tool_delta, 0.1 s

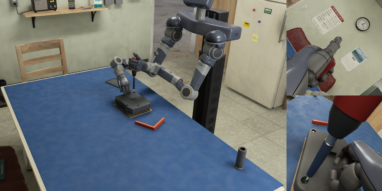R -74 899 1769, 23 96 -15, 26 -22 -94, 4, tips 17 33 106, 18 61 108, 6 44 74, -10 40 66, -21 39 59. L -92 674 1839, -95 -28 16, 10 21 97, 0, tips 69 -94 79, 21 -47 90, 5 -36 80, -11 -30 66, -27 -39 72. Base. Camera 1728, 1 45 89, 100 -2 0

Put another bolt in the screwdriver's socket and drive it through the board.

R500500500500500500499t500499500i500500500m500500500r500500500l501500500 L500500500500499500501t496499501i500502495m500499494r499498496l500499498 B500500500
